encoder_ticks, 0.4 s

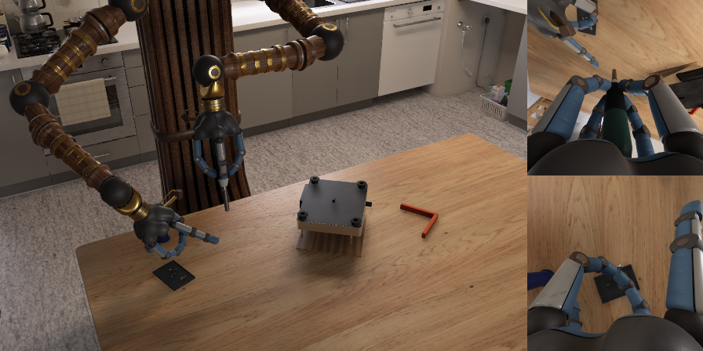R joints 71 66 -114 89 99 -52 57, 616 -313 852, 6 55 -83, 70 -62 -36, 0, tips 0 -8 162, 133 0 168, 0 7 163, -136 0 165. L joints 5 76 -87 91 67 -92 69, 645 -178 1092, 16 -1 -99, -95 27 -16, 25, tips 0 22 178, 23 -1 178, 0 -23 178, -22 -1 178. Torso joints 487. Base. Camera 1850 -609 1832, -78 36 -51, 44 90 -4
2858,2798,749,3058,3176,1452,2692,0,0,-8,162,133,0,168,0,7,163,-136,0,165,2103,2916,1061,3078,2808,1007,2835,25,0,22,178,23,-1,178,0,-23,178,-22,-1,178,487,0,0,2048

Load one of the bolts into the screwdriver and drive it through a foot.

2867,2714,834,2969,3317,1363,2419,0,0,-4,159,141,0,162,1,5,162,-137,0,165,2103,2915,1061,3079,2808,1007,2835,11,1,1,165,-11,-4,155,-1,14,152,13,-1,154,488,0,0,2048
